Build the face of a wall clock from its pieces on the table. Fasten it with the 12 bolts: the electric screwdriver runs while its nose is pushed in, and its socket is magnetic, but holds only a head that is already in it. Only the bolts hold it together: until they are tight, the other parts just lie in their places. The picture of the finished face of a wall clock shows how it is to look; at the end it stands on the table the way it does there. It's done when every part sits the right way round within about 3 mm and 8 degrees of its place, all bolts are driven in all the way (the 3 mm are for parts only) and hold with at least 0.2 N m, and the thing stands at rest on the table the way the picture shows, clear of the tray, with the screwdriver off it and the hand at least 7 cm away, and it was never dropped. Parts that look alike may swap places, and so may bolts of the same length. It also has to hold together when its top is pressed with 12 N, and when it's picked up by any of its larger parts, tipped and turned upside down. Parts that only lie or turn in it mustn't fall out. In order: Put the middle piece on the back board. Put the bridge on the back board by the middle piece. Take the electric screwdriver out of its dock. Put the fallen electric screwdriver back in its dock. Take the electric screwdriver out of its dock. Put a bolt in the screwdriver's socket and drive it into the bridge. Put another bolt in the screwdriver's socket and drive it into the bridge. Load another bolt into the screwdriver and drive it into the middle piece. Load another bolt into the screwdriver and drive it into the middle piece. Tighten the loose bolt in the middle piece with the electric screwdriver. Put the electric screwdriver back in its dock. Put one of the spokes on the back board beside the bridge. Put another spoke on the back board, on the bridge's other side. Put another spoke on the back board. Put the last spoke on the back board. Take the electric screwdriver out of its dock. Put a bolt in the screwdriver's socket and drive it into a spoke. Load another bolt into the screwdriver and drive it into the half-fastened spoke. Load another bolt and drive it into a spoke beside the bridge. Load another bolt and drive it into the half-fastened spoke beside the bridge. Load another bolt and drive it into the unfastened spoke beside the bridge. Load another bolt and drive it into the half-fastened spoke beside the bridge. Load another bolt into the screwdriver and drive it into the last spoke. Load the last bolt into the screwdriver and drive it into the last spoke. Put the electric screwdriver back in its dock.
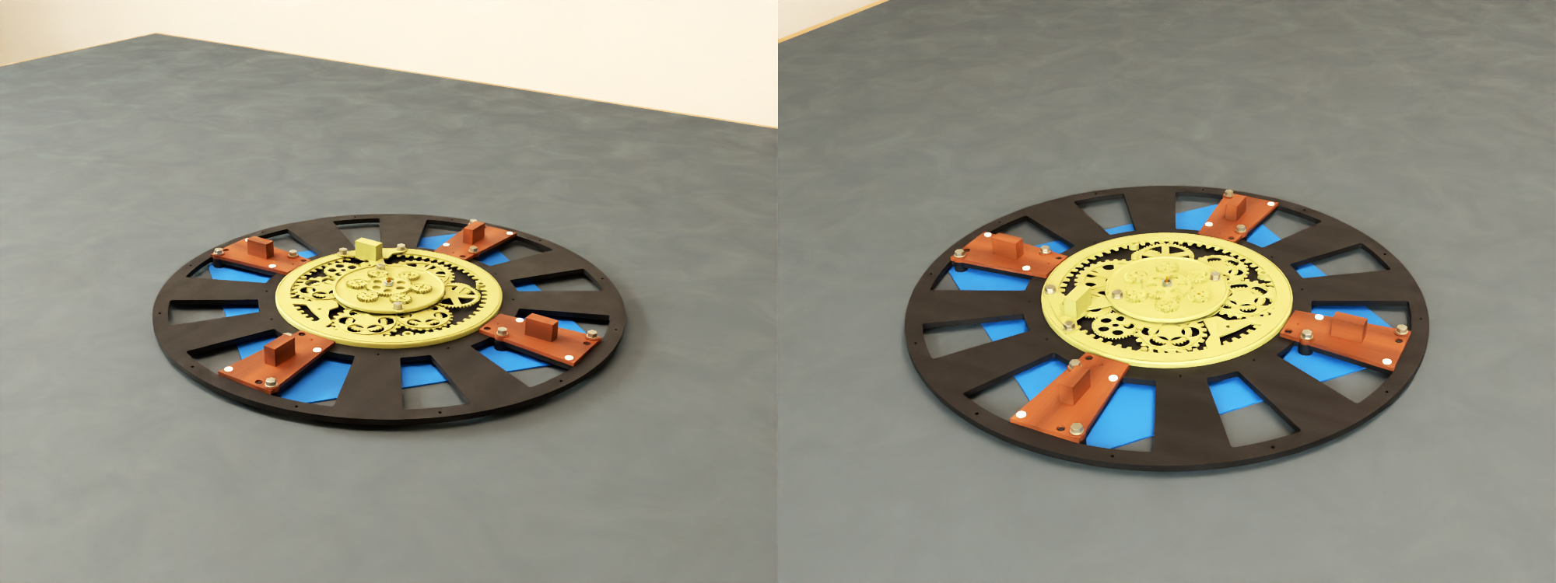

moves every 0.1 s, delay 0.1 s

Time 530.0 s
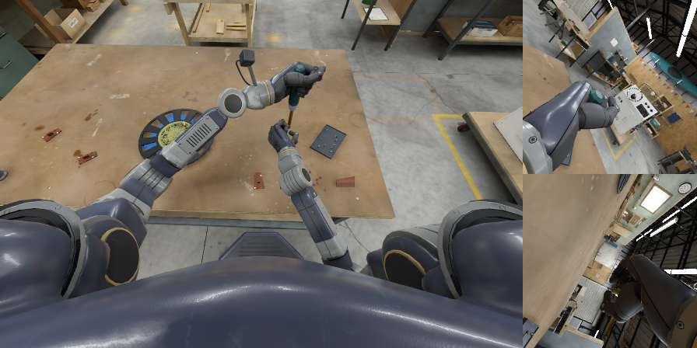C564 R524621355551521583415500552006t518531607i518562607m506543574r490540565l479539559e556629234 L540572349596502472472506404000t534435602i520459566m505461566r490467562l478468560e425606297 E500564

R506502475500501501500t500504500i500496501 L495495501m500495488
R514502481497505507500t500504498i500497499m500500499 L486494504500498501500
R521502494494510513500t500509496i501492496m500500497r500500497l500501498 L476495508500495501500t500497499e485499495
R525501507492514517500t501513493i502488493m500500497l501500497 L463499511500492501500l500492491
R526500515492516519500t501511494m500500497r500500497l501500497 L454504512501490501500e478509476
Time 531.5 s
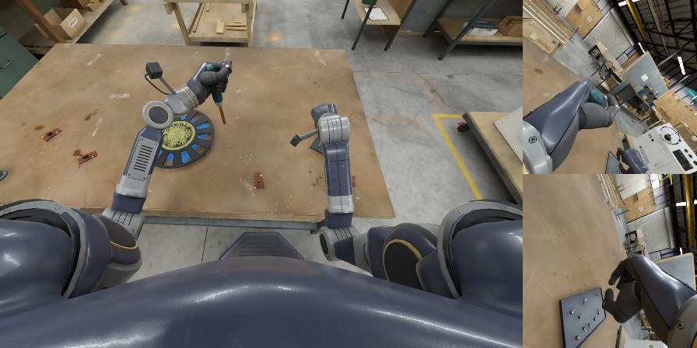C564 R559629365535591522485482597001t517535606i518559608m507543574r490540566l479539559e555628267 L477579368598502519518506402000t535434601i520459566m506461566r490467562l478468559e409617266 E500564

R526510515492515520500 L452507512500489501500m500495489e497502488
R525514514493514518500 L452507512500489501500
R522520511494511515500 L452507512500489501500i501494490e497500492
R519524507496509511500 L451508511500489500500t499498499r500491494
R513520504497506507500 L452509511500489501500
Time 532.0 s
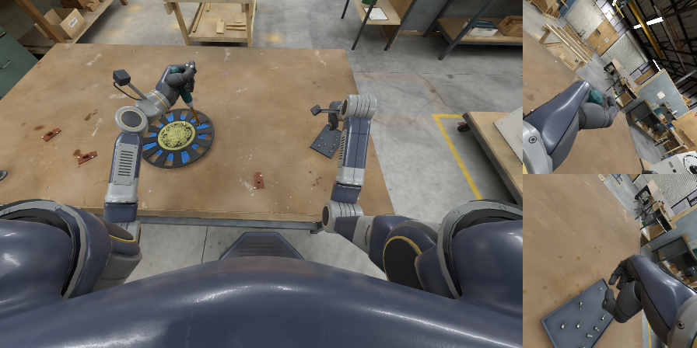C564 R570636372508600503513496599001t517535606i518559608m507543574r490540566l479539559e557624277 L453583375593503537537506407000t534434601i520459566m506461566r490467562l478468559e409618261 E500564

R509512502498503505500 L457511511500490501500e497499498
R504505500 L468515508500494501500m499495489
R501502499500501500500 L480518505t499499499
L490514502500499500500
L495509501
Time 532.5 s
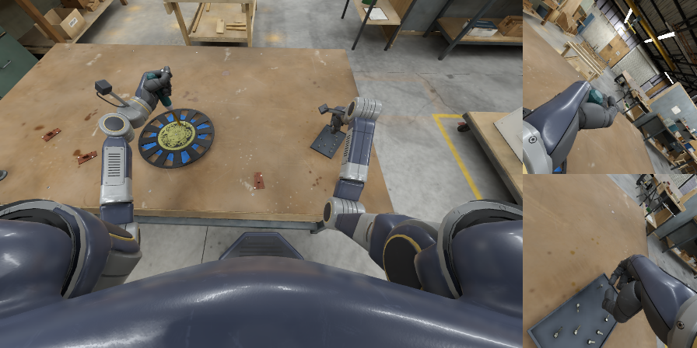C564 R574643373500600500519500598001t517535606i518559608m507543574r490540566l479539559e558623278 L432592381587503549549506413000t534435601i521459566m505461566r491467562l478468559e410619260 E500564

R501499499 L498504500
Lt500498500
L501499499499500501500r498492493
Li501495489
hold
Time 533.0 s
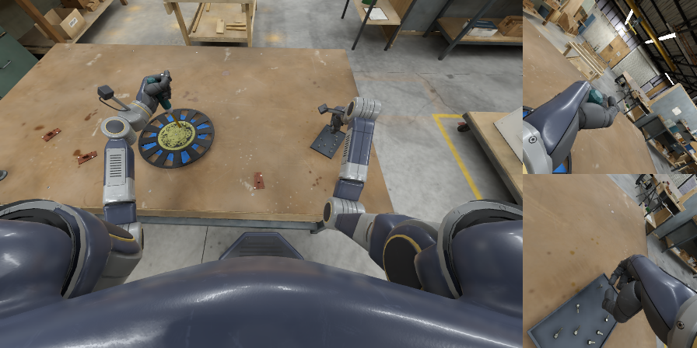C564 R574643373500600500519500598001t517535606i518559608m507543574r490540566l479539559e558623278 L431594382587502550549506413000t535435602i521459566m505461566r491467562l478468559e411619260 E500564

Lm500495489
Lt499498498r499491494
hold
hold
hold
hold
hold
hold
Ll500492492
Lr500491494
Li500494489
hold
hold
hold
Lm501495489
hold
hold
Lr499492494
hold
Li501495489m500495489
hold
Lr498492494
hold
Lm499495489
hold
hold
hold
Ll500492491
Lr500491494
hold
hold
hold
Lm500495489
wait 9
Lr498492494l501491492
Lm501495489
hold
Lt498498498
hold
hold
Lt499498499m500495488r499491494
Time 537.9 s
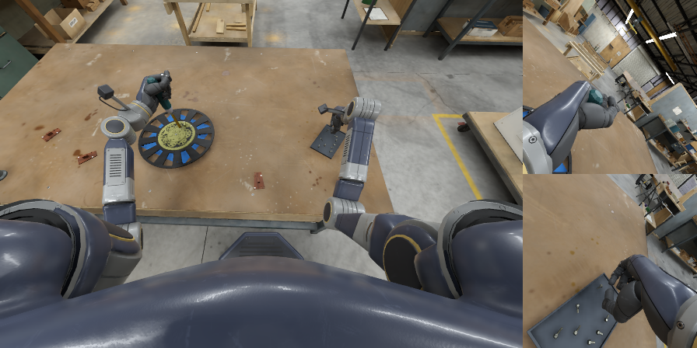C564 R574643373500600500519500598001t517535606i518559608m507543574r490540566l479539559e558623278 L431594382587503550549506413000t534435601i520459566m506461566r490467562l478468559e411619260 E500564

hold
Ll500492491
Lr500492493
hold
Lt500498499m499495489
hold
hold
Lr499491494
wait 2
Li500495488
hold
L502498498
L502499498m500495489
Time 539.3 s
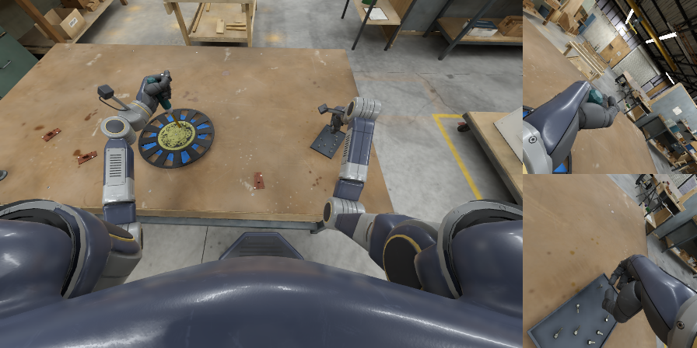C564 R574643373500600500519500598001t517535606i518559608m507543574r490540566l479539559e558623278 L431594382587503550550506413000t534435602i520459566m505461566r491467562l478468559e411619260 E500564

L501500499
L500502499
L500503499
L501503499
L501502499
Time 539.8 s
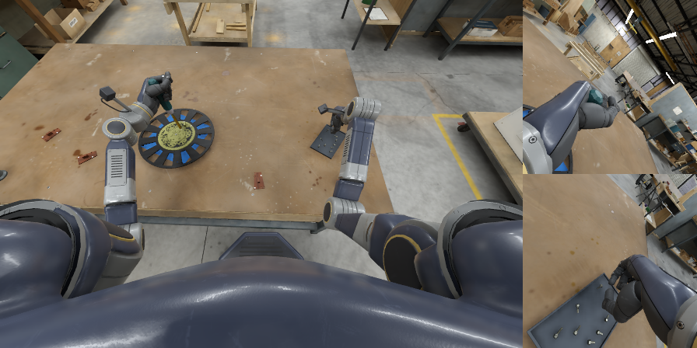C564 R574643373500600500519500598001t517535606i518559608m507543574r490540566l479539559e558623278 L431595382587503550550506413000t534435602i520459566m505461566r491467562l478468559e411620260 E500564

L501502499i501495489r498491494
L500501499
L500500499
hold
Ll500491492
Lr499491494
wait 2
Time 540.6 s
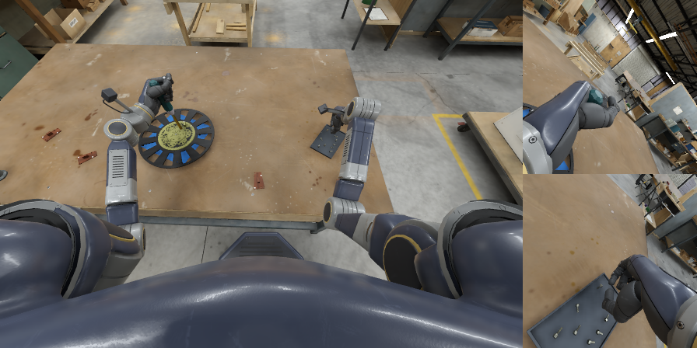C564 R574643373500600500519500598001t517535606i518559608m507543574r490540566l479539559e558623278 L431596382587503550549506413000t534435602i520459566m505461566r490467562l478468559e412620260 E500564

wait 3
Lr500491494
hold
Lm501495489
hold
hold
Ll499492491
Lt499498499m500495489
Lr498492493
hold
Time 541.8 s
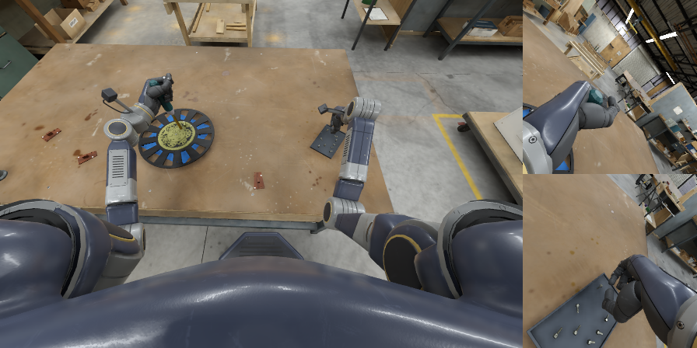C564 R574643373500600500519500598001t517535606i518559608m507543574r490540566l479539559e558623278 L431596382587503550550506413000t534435602i521459566m506461566r491467562l477468559e412620260 E500564

hold
Lm499495489
Lt499497498i500494489r499491494l500491492
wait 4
L500500499l501492491
L500503499
L500506499i501494489
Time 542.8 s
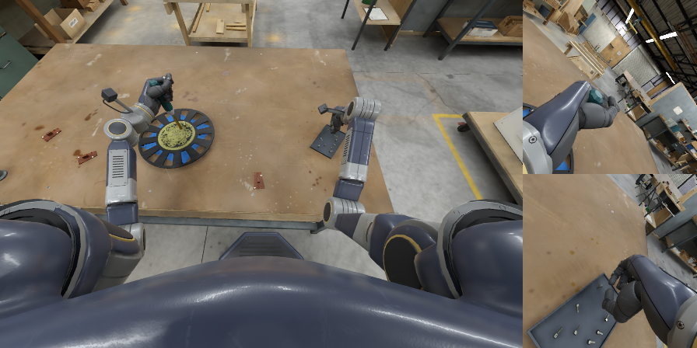C564 R574643373500600500519500598001t517535606i518559608m507543574r490540566l479539559e558623278 L431596382587503550550506413000t534435602i520459566m505461566r490467562l478468559e412620260 E500564

L500507499l499490491
L500507499
hold
L499506500t499498498
Lm500495489r500491494
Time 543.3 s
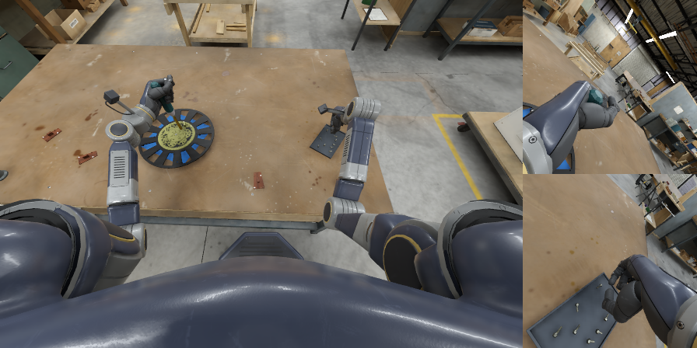C564 R574643374500600500519500598001t517535606i518559608m507543574r490540566l479539559e557623279 L431598382587504550549506413000t534435602i520459566m505461566r490467562l478468559e412621260 E500564

hold
Ll500490490
hold
hold
Lr498492494
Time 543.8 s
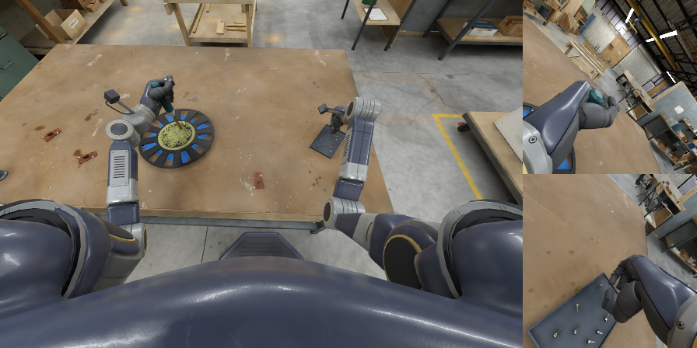C564 R574643374500600500519500598001t517535606i518559608m507543574r490540566l479539559e557623279 L431598382587504550549506413000t534434601i520459566m505461566r491466562l478468559e412620260 E500564

Lt499498499
hold
hold
hold
L499502499t499498499i501494490
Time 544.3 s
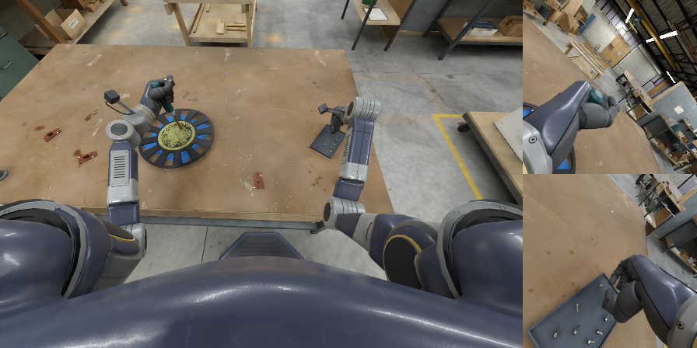C564 R574643374500600500519500598001t517535606i518559608m507543574r490540566l479539559e557623279 L431598382587504550549506413000t534435601i520459566m505461566r490467562l478468559e412621260 E500564

L499500499
L499498499
L499497499
hold
Ll499490491
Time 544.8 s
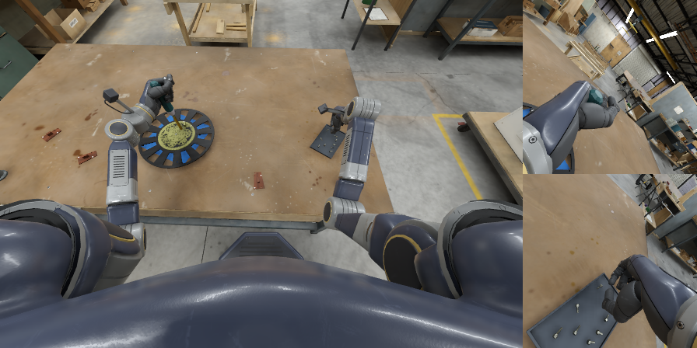C564 R574643374500600500519500598001t517535606i518559608m507543574r490540566l479539559e557623278 L432597382587504550549506413000t534435602i521459566m505461566r490467562l478468559e412620260 E500564

hold
hold
hold
hold
Lr500491494
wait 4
Lr499492493
hold
Li500494489
hold
hold
Ll500490490
Lt500498499
Lr498491494
hold
hold
hold
Li501495489
hold
Lr499491494
hold
hold
Ll499490491
hold
hold
L499502499
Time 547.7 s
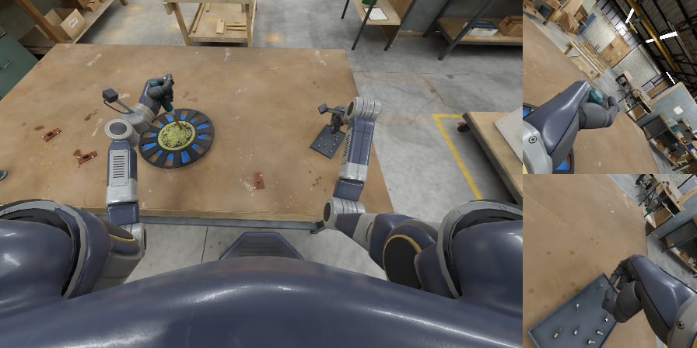C564 R574643374500600500519500598001t517535606i518559608m507543574r490540566l479539559e558623278 L432597382587503550550506413000t535435602i520459566m505461566r490467562l478468559e412620260 E500564

L502502496502500502500r500491494
L507501491505500505500e508505493
L512501485509500508500m500494489
L516503480512500510500
L518506478513500512500t499498498
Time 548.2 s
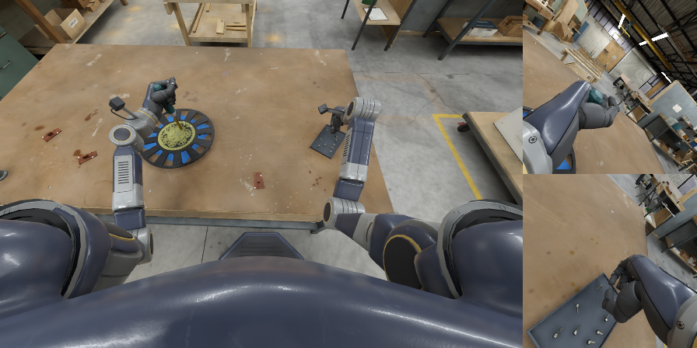C564 R574643374500600500519500598001t517535606i518559608m507543574r490540566l479539559e558623278 L435598378586506550549518414000t535435602i521459566m505461566r491467562l478468559e416623257 E500564

L519508478514501513500
L518508480513501512500r499492493
L514507483511500510500
R499500499 L510502487508500507500
R498501499 L506494492t499498499l500490490
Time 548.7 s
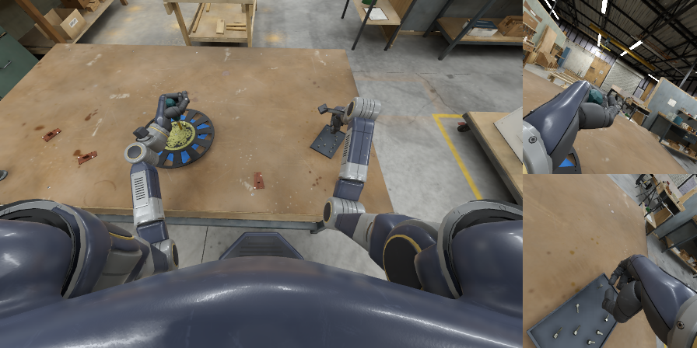C564 R574643373500600500519500598001t517535606i518559608m507543574r490540566l479539559e558623278 L445602367584512552542547422000t535434601i520459566m506461566r491467562l478468559e433629249 E500564

R496503499 L504489497r498491494
R493506499 L504488502498501499500
R491508500 L507484507496501496500
R492509500501500500500 L512476512493500494500t499498499e477494510
R495509499 L515471515491500493500
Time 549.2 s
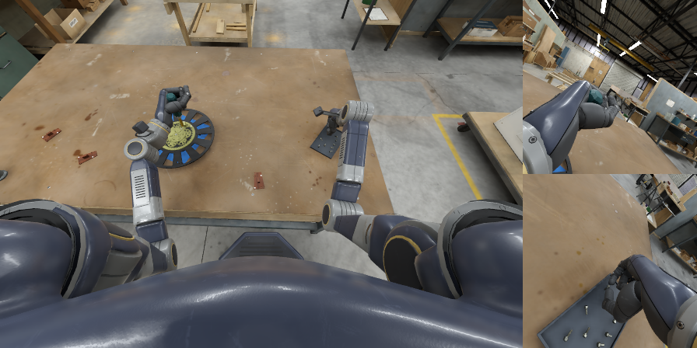C564 R570646374500600500519500598001t517535606i518559608m507543574r490540566l479539559e557624277 L448596369585510551543542420000t534435601i520459566m505461566r490467562l478468559e431629250 E500564

R498508499 L515468516490500492500
R499506499 L514472514491499493500t499498499
L510479509494499495500r499491494
R500504498 L506487505497499497500
hold
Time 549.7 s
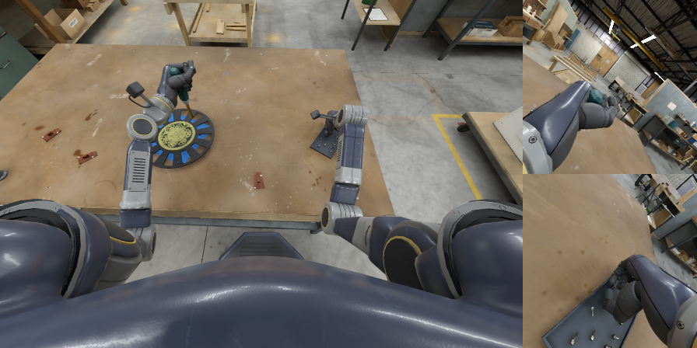C564 R570648374500600502520499598001t517535606i518558607m507543574r490540566l479539559e556625275 L455582377586506550547524415000t534435602i520459566m505461566r490467562l478468559e417623260 E500564

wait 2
Ri499501502 Lr500491494
hold
R501504498
R503503498 Ll499490491
R506503497
R508503497i499502501
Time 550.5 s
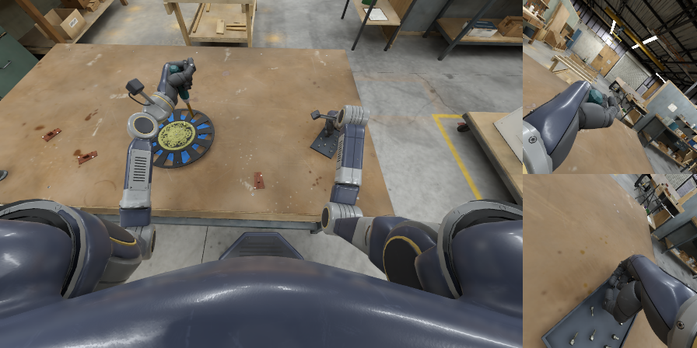C564 R570648374500600502519498598001t517535606i518558608m507543574r490540566l479539559e556625275 L455582377586506550548523415000t534435602i520459566m505461566r491467562l478468559e417623261 E500564

R507502497
R506501497 Lr499492494l500490491
hold
Ri500500501
Rt501503499i501498499m500500499r500500499l500500499
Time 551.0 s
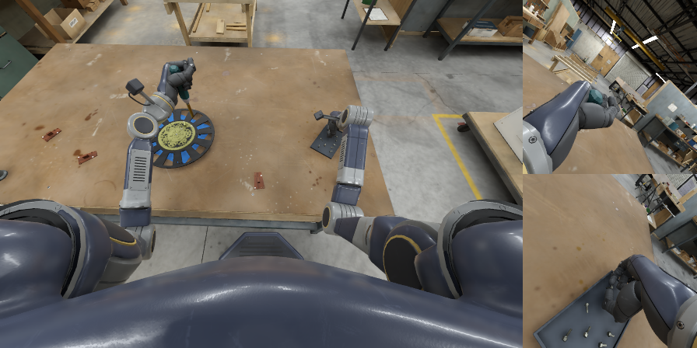C564 R572648373500600501519499598001t517535606i518558608m507543574r490540566l479539559e557625275 L455582377586506550548523415000t534435602i520459566m505461566r491467562l478468559e417623260 E500564

R502502499t501504498i501496498m500500497r500500497l500500497 Lt500498499
Rt501505498i501496498m500500497l501500497
R501501498i500497499m500500497r500500497l501501497 Lr498492494
R501501498i500498500m500500497r500500497l501501498
Rt500502500i500498500m500500497l500500498
